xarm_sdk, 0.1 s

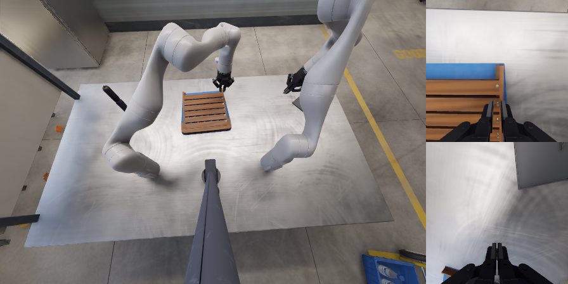R 459 -483 127, -1 29 -96, -91 -41 -11, 2. L 522 -101 96, -2 2 -100, 4 -100 -2, 12. Camera -104 -3 800, 36 -2 -93, -6 -100 0
right.set_servo_cartesian([458.9, -482.6, 127.5, -173.4, 15.2, -63.9])
right.set_gripper_position(17)
left.set_servo_cartesian([522.0, -100.7, 95.7, -178.7, 1.3, 2.4])
left.set_gripper_position(119)

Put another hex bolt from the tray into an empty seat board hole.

right.set_servo_cartesian([449.1, -430.1, 141.0, -172.0, 20.8, -67.5])
right.set_gripper_position(0)
left.set_servo_cartesian([489.7, -103.3, 130.6, -185.7, 1.5, 1.8])
